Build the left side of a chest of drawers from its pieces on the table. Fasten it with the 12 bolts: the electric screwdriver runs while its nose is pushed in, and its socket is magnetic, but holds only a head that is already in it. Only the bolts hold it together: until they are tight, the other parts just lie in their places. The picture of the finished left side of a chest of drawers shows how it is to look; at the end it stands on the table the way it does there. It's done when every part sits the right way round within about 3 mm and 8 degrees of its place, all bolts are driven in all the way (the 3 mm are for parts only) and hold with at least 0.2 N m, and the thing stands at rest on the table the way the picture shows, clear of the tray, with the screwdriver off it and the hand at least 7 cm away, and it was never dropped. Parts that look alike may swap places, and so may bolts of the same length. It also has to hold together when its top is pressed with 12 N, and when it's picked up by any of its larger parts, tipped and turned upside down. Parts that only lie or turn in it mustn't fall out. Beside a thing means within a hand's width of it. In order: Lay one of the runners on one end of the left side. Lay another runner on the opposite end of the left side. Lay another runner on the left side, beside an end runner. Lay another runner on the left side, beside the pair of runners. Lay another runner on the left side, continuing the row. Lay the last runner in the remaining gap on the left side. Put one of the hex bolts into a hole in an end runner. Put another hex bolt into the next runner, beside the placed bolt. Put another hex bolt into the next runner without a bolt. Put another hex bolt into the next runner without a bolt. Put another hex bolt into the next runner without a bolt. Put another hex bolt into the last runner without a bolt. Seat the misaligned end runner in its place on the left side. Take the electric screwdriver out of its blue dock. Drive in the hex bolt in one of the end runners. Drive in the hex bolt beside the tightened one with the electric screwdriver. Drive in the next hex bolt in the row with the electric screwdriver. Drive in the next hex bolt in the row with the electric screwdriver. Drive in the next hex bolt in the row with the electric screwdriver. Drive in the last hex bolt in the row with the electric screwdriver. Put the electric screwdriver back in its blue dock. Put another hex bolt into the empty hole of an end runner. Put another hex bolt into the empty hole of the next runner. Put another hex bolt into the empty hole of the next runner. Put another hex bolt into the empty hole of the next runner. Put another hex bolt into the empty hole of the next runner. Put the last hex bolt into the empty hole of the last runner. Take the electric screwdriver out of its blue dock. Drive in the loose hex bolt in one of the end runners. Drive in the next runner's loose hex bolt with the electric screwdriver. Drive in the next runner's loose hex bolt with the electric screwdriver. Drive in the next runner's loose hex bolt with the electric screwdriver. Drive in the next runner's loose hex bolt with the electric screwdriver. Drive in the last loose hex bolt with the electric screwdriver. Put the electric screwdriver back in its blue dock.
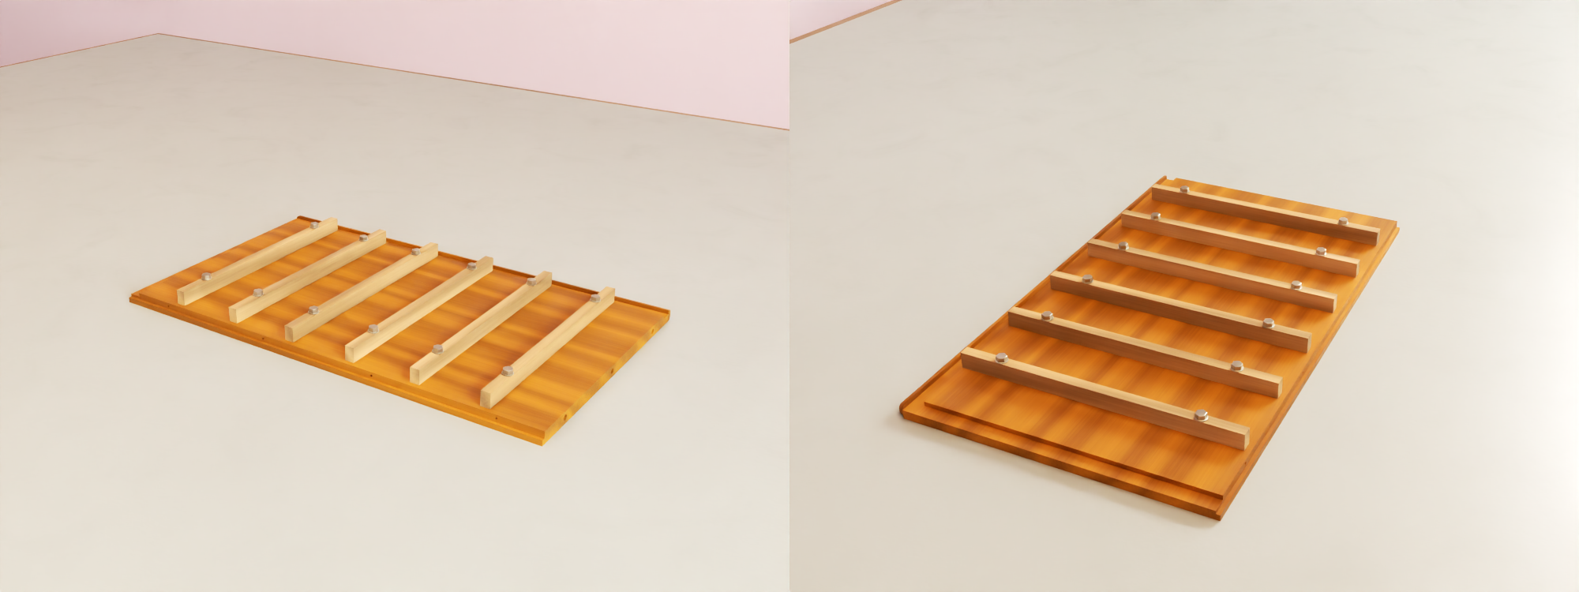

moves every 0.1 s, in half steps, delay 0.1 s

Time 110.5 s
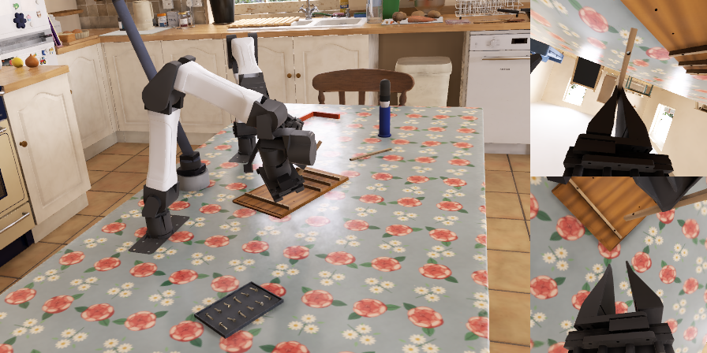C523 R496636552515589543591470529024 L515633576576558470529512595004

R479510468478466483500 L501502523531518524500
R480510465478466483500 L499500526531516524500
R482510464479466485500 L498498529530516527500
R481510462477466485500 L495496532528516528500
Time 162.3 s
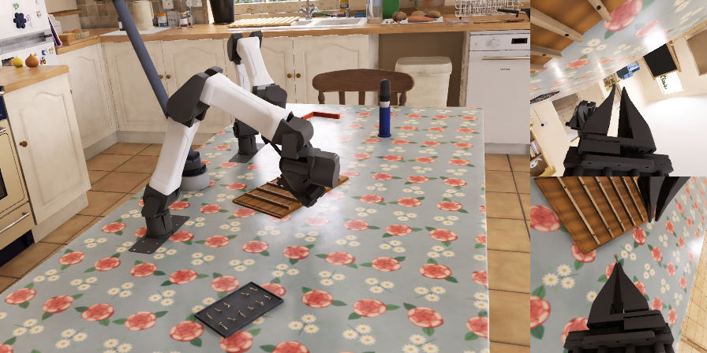C523 R508633557520566572576443531002 L520635580556543429578445529012

R495478536512502504500 L410488441480516487500
R494484522 L417488447481514490500
R496488512 L445486453489512494500
L472486457494508496500
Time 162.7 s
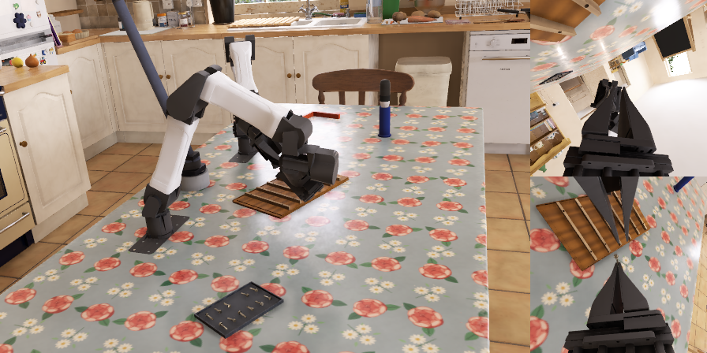C523 R507631561519563575578444528002 L505631570551531420578444528012

L492486462
R498492507504500499500 L500488472
L502492482
R498492507 L497498488
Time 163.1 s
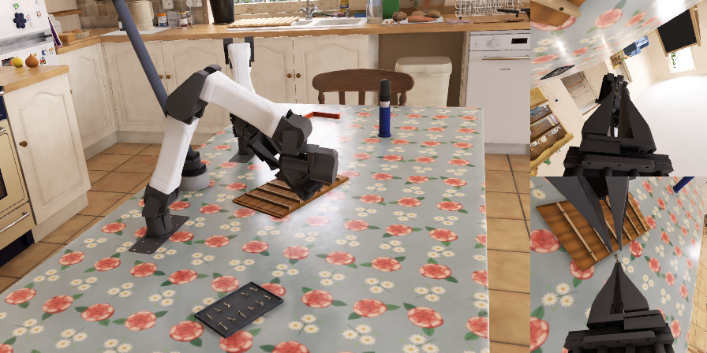C523 R507631561519563575578444527002 L505629565550529418578444528012

hold
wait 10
L500504494
hold
L496500491502502499500
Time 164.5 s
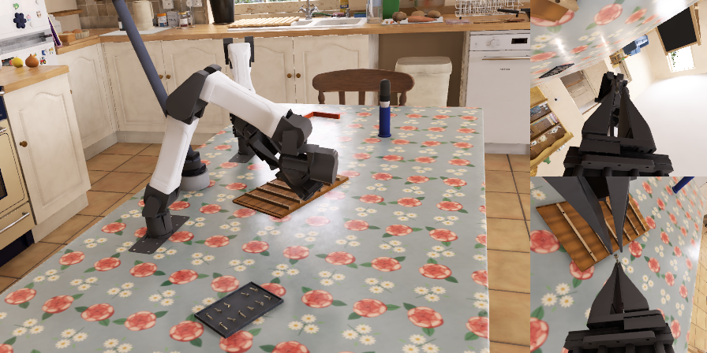C523 R507631561519563575578444527002 L505629564550528418578444528012

L500498489
L502496488
L499498487
L499498487
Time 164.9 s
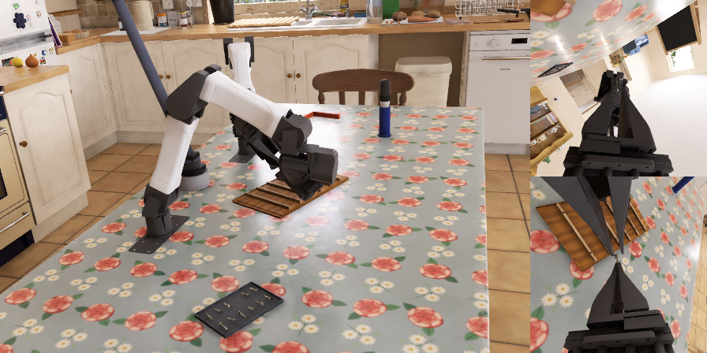C523 R507631561519563575578444527002 L505628564550528418578444528012

L499498486
L498498490
hold
hold
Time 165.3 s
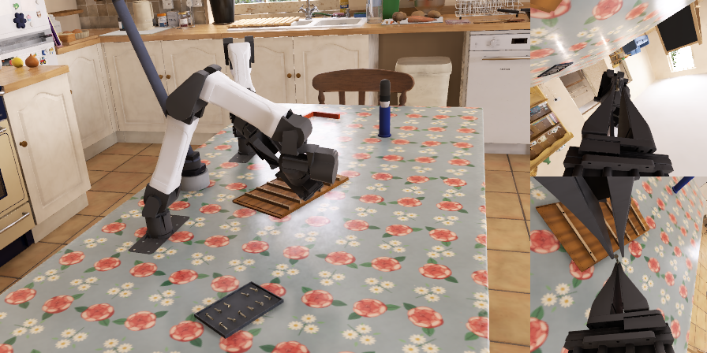C523 R507631561519563575578444527002 L505627562550529418578444528012

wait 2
L500500494502502499497
hold
L500500494500500500497
hold
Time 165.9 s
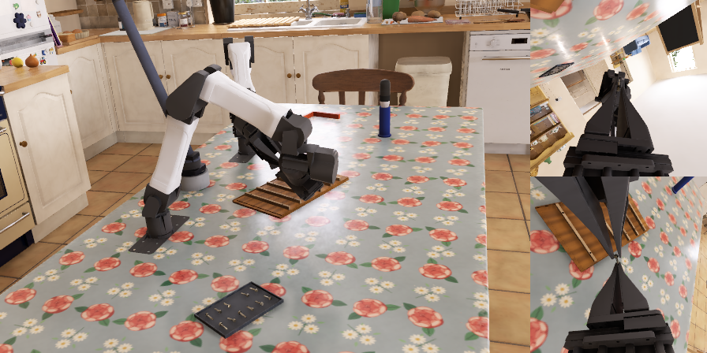C523 R507630561519563576578443527002 L505627562550529418578444527006

hold
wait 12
R496494506500498500514
R496494506500498500510
hold
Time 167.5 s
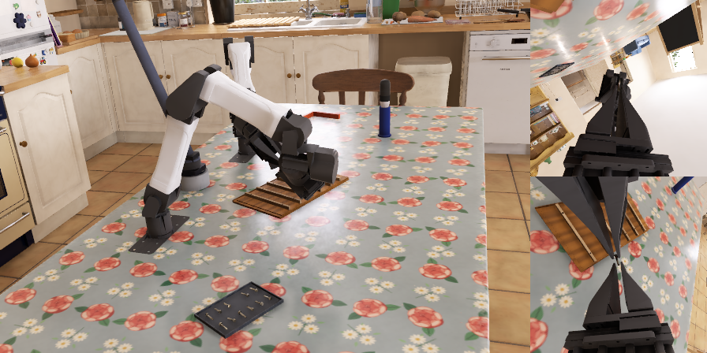C523 R507630561519563576578444527012 L505627562550529418578444527006

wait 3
R500498496 L502504493501500502500
R508504482499500498500 L502510493504500505500
R510508466495500498500 L499520492509502512500
R509514447490502497500 L501528491514502518500
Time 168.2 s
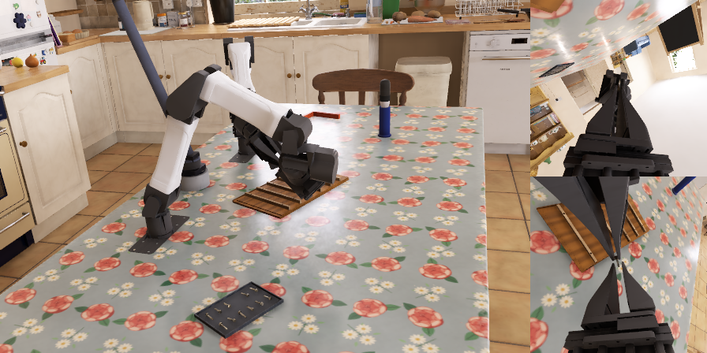C523 R507630560519563576577443528012 L504628562549531418579445527006

R495516439483504496500 L505536491516502524500
R474516439476504494500 L507540495519500527500
R461516449467502492500 L506542500522498528500
R451518463460498490500 L503538503523498530500
